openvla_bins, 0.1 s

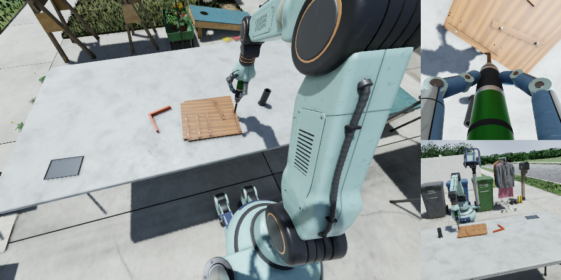R 136 -230 667, -1 47 88, -23 -86 46, 28, tips 0 -24 146, 18 10 146, -18 11 146. Base. Head -14 62. Camera 650, 0 -47 -88

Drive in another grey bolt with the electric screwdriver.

128 128 129 128 128 128 24 128 128 128 128 128 128 128 128 128 128 128 128 128 128
